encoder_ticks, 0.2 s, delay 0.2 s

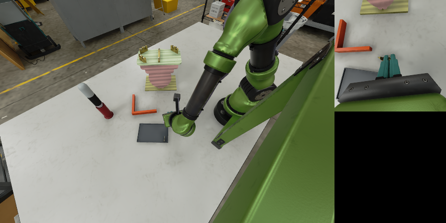R joints -54 30 22 126 -80 69 -45, 211 246 800, 55 -32 -77, -51 -86 0, 6. Camera 28 452 1291, 36 -36 -86, -71 -71 0
1433,2389,2300,3487,1137,2838,1534,6

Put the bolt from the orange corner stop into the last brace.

1432,2394,2299,3487,1133,2836,1541,11
